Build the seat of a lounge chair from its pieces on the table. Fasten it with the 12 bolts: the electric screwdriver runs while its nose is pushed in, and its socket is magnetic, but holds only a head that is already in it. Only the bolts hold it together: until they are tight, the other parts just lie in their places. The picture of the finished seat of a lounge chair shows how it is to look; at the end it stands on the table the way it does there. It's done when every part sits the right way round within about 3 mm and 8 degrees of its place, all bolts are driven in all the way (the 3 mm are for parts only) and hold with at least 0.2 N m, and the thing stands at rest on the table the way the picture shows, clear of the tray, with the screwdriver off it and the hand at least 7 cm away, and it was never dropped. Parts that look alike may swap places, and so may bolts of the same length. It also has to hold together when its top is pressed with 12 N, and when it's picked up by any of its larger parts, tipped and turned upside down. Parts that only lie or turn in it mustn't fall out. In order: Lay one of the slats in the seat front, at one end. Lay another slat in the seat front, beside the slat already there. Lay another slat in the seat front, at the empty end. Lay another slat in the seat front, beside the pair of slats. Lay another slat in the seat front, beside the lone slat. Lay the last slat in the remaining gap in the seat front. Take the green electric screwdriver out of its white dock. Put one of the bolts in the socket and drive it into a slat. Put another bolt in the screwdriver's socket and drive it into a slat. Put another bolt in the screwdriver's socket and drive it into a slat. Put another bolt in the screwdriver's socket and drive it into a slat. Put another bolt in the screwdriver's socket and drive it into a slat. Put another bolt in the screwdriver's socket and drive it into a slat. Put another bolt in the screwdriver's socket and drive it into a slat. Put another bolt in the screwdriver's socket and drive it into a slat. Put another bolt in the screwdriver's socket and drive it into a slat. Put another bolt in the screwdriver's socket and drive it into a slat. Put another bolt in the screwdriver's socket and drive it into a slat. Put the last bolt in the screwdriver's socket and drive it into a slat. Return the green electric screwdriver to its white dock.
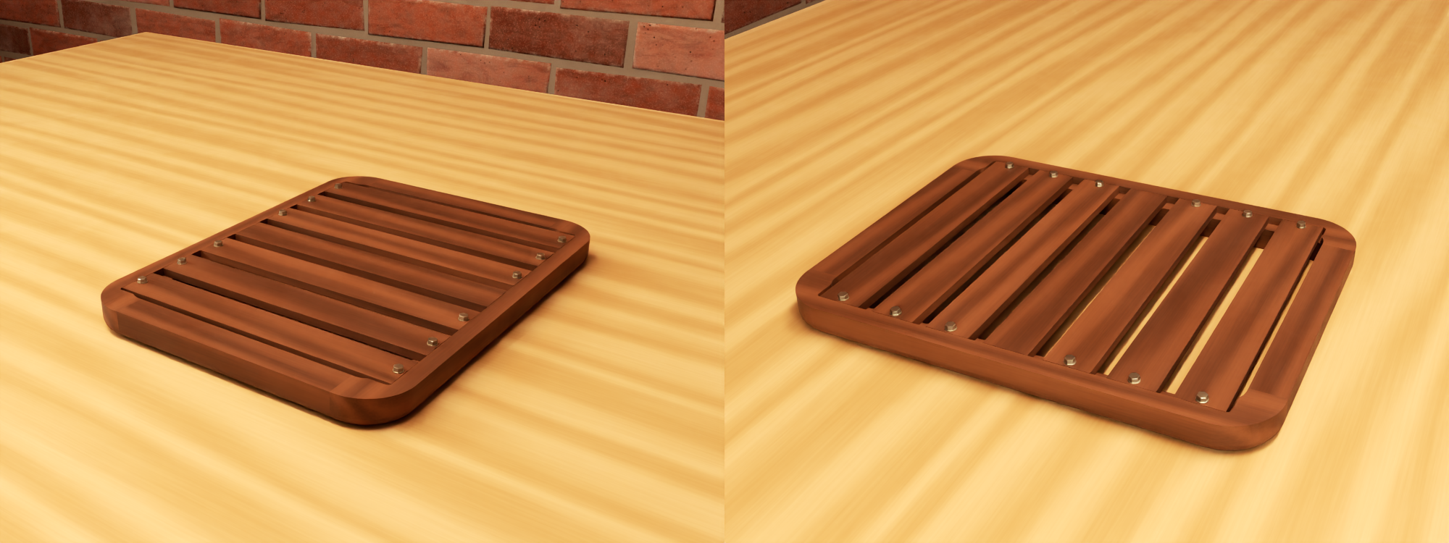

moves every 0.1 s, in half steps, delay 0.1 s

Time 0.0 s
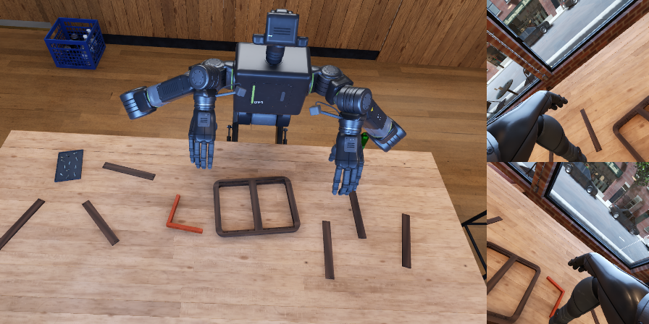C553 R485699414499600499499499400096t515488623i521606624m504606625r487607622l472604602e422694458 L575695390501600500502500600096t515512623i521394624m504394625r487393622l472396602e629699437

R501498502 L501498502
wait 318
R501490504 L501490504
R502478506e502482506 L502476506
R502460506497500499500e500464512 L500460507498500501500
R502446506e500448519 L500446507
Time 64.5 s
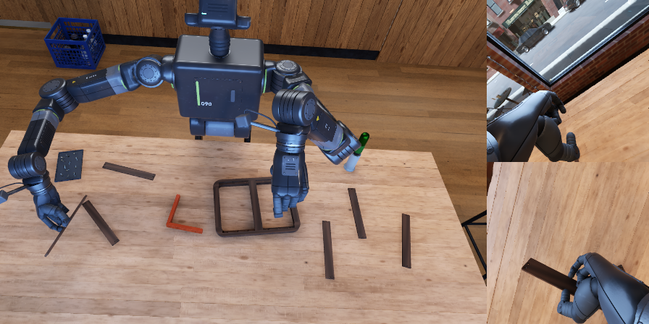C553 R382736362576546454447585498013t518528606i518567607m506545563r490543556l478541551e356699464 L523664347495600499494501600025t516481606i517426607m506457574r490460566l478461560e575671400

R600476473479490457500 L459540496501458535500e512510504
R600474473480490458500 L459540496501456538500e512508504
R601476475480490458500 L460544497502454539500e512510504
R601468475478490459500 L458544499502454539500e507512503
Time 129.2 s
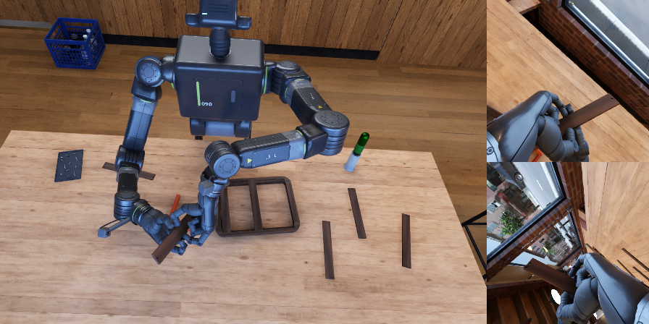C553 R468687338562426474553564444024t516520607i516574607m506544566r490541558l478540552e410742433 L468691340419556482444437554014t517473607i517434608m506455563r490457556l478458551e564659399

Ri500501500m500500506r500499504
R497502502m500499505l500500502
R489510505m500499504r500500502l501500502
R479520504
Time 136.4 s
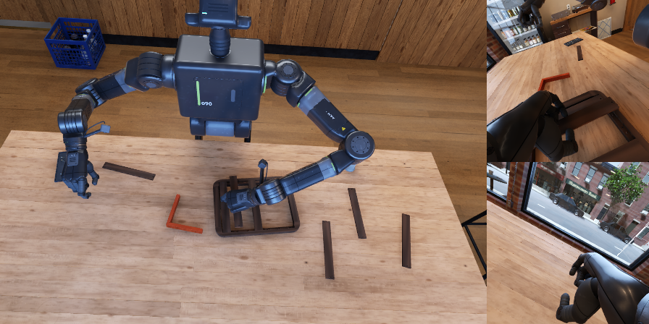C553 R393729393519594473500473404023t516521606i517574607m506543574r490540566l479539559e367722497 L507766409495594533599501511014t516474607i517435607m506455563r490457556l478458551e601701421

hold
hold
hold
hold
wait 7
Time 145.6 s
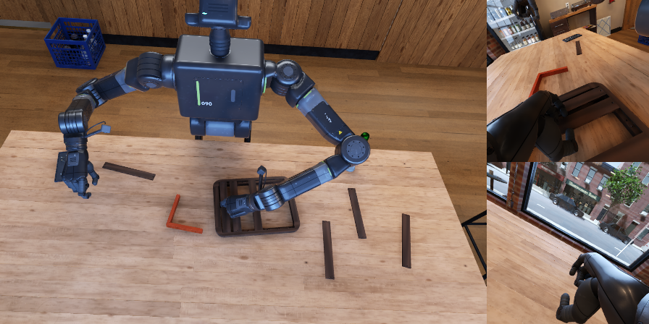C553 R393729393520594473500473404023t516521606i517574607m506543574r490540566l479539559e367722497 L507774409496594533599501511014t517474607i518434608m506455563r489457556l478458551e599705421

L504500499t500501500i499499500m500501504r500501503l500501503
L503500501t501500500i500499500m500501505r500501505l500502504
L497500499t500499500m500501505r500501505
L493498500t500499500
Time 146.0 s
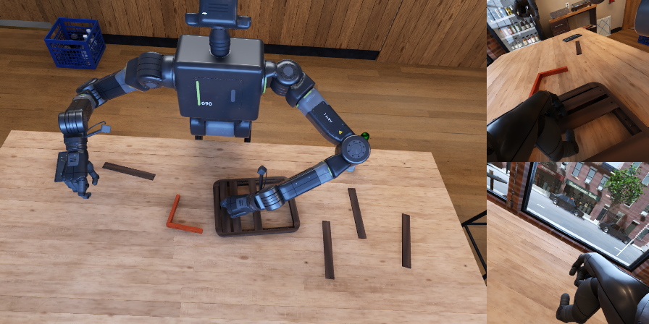C553 R393729393520594473500473404023t516521606i517574607m506543574r490540566l479539559e367722497 L507774409496594533599501511016t517475607i517433608m506456567r489458560l478460554e599705421

Lm500500504r501501503l500500503
L497498499t500502500i499497500r500501503
L502500499t500505501i499495500m500500503r500501503l501500503
L504500499t500505500i499495500m500500503r500500502
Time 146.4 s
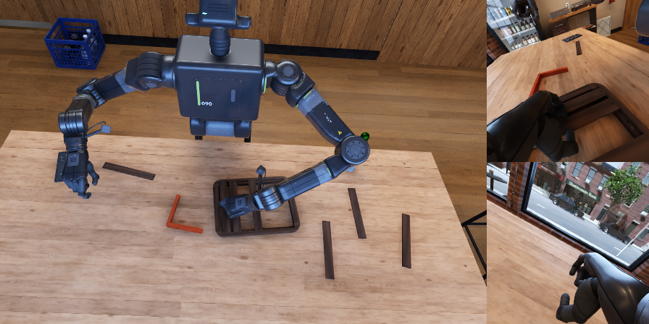C553 R393729393520594473500473404023t516521606i517574607m506543574r490540566l479539559e367722497 L506774409496594533599501511017t517476607i517432608m506456571r490460564l478460558e599705421

L504496499t500502499r500500502
L504490499l500500501
L503480498
L504468499t500499500
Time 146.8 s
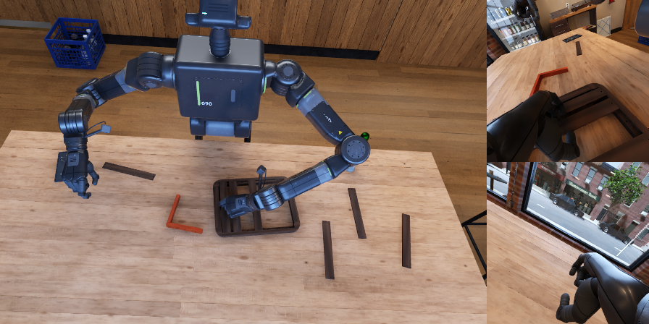C553 R393729393520594473500473404023t516521606i517574607m506543574r490540566l479539559e367722497 L507773409496594532599501511022t517479606i517427608m506456574r490460566l479461559e600704421

L501450502e508472497
L501436502i500501500
L500448500500502500500
hold
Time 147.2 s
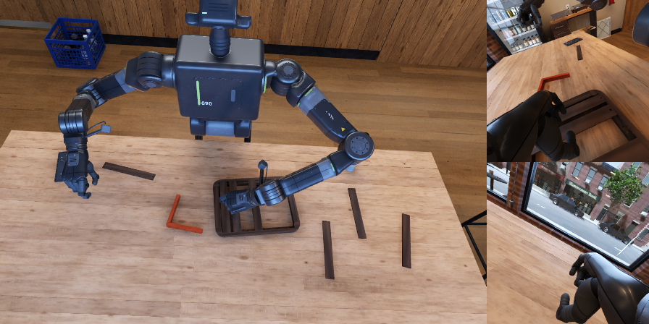C553 R393729393520594473500473404023t516521606i517574607m506543574r490540566l479539559e367722497 L507763409496595532599501511021t517478606i517428608m506456574r490460566l479461559e601699421

hold
hold
hold
hold
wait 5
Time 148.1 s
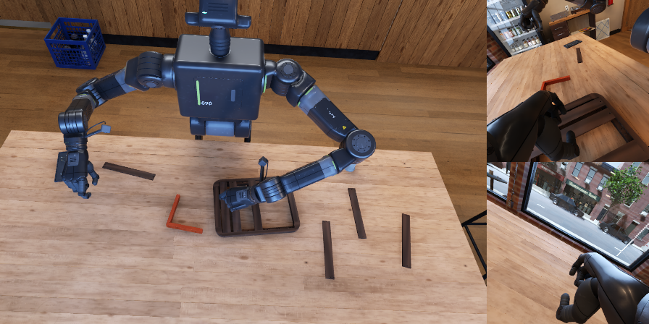C553 R393729393520594473500473404023t516521606i517574607m506543574r490540566l479539559e367722497 L507762409496594533600501510021t517478606i517428608m506456574r490460566l479461559e601699420

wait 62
R501502502
R499518510504504499500
R498536518510508501500
R496552527516514499500
R494562530518516498500
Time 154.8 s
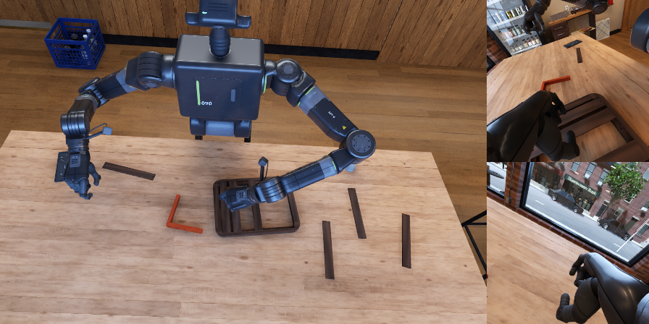C553 R393735396519596478495478402023t516521606i517574607m506543574r490540566l479539559e369723500 L507762409496594533600501510021t517478606i517428608m506456574r490460566l479461559e601699420

R491568537518516498500
R490570540518516498500
R489570541518518498500
R491566537518516498500
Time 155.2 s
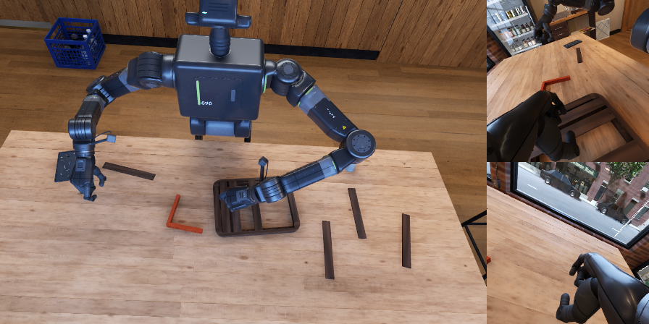C553 R391749404519597487483491402023t516521606i517574607m506543574r490540566l479539559e374727507 L507762409496594533600501510021t517478606i517428608m506456574r490460566l479461559e601699420

R493554529514514500500
R496536519512510500500
R497518509
hold
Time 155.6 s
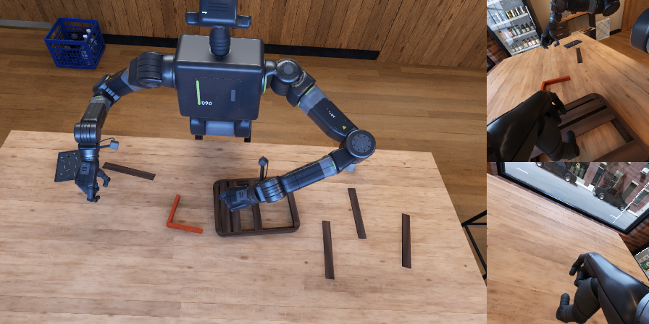C553 R390757409519598494476498403023t516521606i517574607m506543574r490540566l479539559e377728510 L507762409496594533600501510021t517478606i517428608m506456574r490460566l479461559e601699420

hold
hold
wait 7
R502498499 B496502500
B485506500
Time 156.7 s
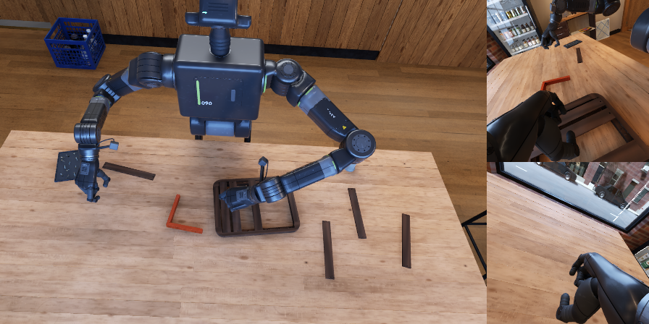C553 R390758409519598494476498403023t516521606i517574607m506543574r490540566l479539559e377728510 L507762409496594533600501510021t517478606i517428608m506456574r490460566l479461559e601699420

B471511500
B458516500
B450519500
B447520500
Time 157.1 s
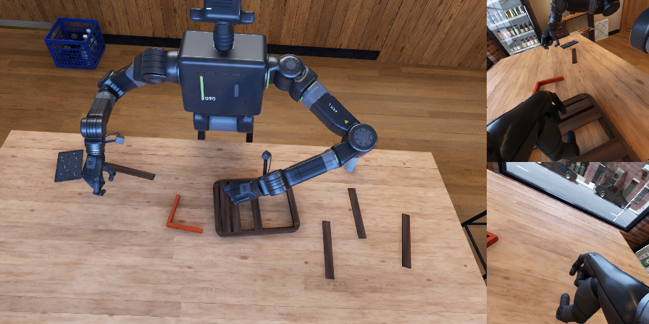C553 R394758419519598494476499403023t516521606i517574607m506543574r490540566l479539559e382728521 L511762419496594533600500510021t517478606i517428608m506456574r490460566l479461559e606699432

B448520500
B455517500
B466513500
L498500494 B480508500
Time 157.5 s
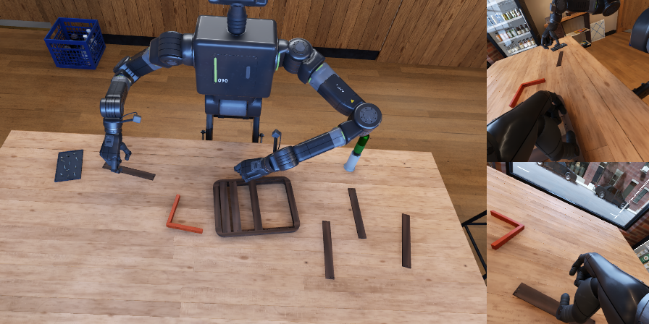C553 R404757444519598493476498403023t516521606i517574607m506543574r490540566l479539559e392728546 L521762444496595532600501510021t517478606i517428608m506456574r490460566l479461559e616699456

hold
hold
hold
hold
